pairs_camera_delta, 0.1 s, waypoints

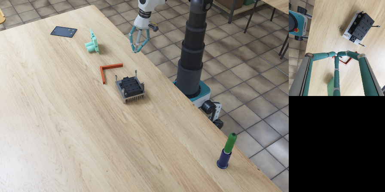R -45 -241 1597, -22 74 63, -90 10 -43, 6, tips 0 -11 199, 8 4 198, -7 4 199. Base. Camera 1141, 1 -69 -72

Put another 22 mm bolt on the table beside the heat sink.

position x=+3 y=+4 z=-4 rotation rx=+0.2 ry=+0.3 rz=-0.2 grip=-6 thumb thumb_x=+0 thumb_y=+3 thumb_z=-1 index index_x=-3 index_y=-2 index_z=-1 middle middle_x=+3 middle_y=-3 middle_z=-1 | base forward=-1 left=+55 turn_left=+0.0
